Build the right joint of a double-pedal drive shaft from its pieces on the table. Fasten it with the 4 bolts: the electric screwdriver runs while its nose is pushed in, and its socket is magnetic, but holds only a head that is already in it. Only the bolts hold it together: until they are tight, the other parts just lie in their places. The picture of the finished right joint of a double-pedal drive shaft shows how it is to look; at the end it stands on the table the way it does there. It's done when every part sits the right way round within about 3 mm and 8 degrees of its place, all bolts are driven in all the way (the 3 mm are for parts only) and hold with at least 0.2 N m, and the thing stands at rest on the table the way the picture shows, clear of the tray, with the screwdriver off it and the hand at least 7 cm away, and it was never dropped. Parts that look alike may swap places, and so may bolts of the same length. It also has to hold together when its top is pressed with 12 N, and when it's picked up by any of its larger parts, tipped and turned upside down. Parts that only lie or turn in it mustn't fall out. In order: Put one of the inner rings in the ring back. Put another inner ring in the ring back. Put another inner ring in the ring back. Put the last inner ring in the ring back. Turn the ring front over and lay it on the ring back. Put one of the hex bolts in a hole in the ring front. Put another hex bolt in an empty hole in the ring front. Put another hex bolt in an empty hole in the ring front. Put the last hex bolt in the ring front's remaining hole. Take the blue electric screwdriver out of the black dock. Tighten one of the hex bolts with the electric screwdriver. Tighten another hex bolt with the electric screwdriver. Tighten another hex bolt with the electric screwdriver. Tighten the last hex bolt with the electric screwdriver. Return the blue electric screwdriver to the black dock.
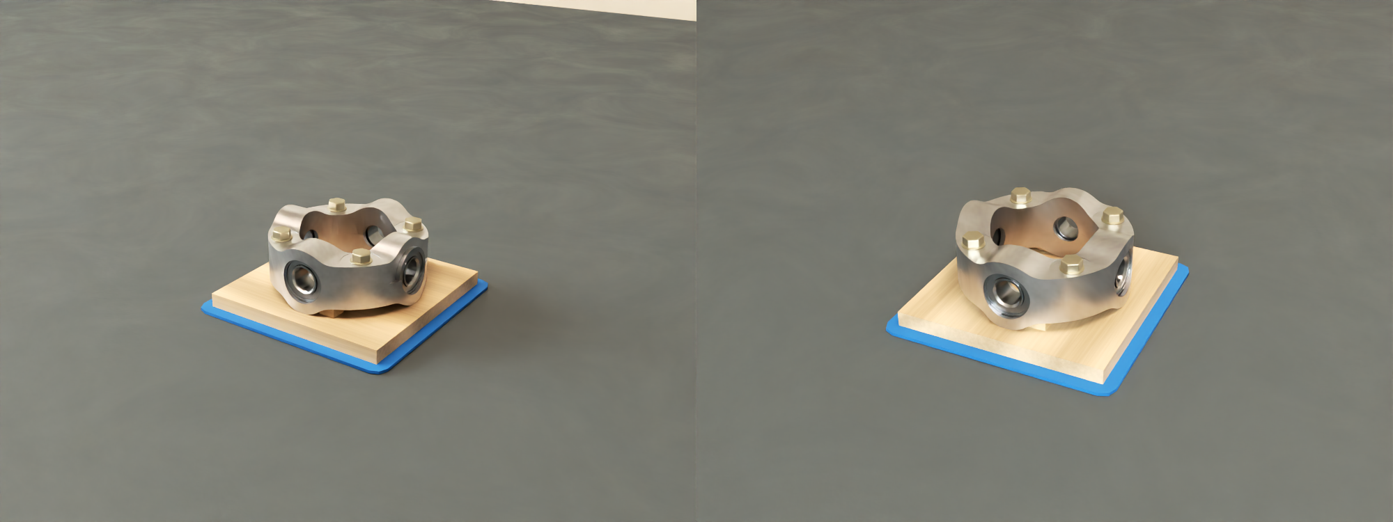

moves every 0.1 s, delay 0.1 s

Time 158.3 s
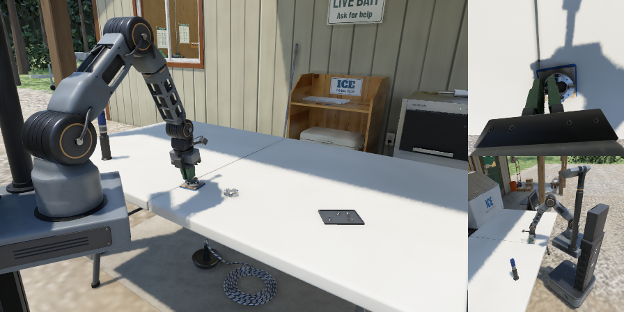C519 R462611520510598519589500454011e434491470

hold
hold
hold
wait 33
R500499500
R500496499500500500540
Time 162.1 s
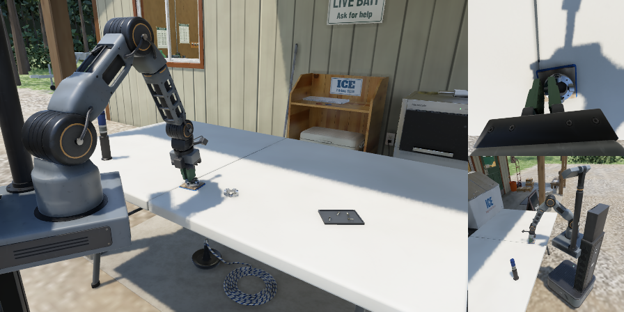C519 R462611520510598519589500454011e434491470

R501488498500502502540
R505480497499505505540
R513479493498512512540
R520483489496519519540
R523488487496523523540
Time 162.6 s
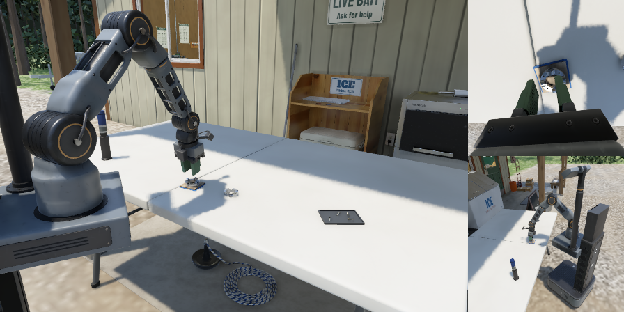C519 R465603518501599517582509443036e434488466

R524491487496524523539
R524493486496524523500
R525495485495524523500
R525496486496523523500
R524498486496524523500
